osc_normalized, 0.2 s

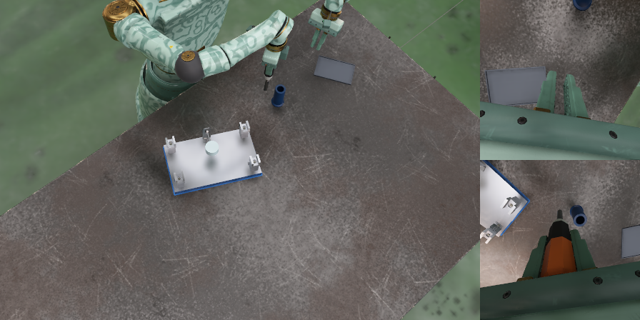R 447 73 272, 0 -1 -100, -54 84 -1, 30. L 426 333 153, 12 -38 -92, -95 -31 0, 13. Base. Camera 1129 -754 1795, -29 31 -90, 65 76 6

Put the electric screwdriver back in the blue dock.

[0.045, 0.215, -0.050, 0.000, 0.000, 0.000, 0.99, 0.000, 0.000, 0.000, 0.000, 0.000, 0.000, 0.77, 0.000, 0.000, 0.000]
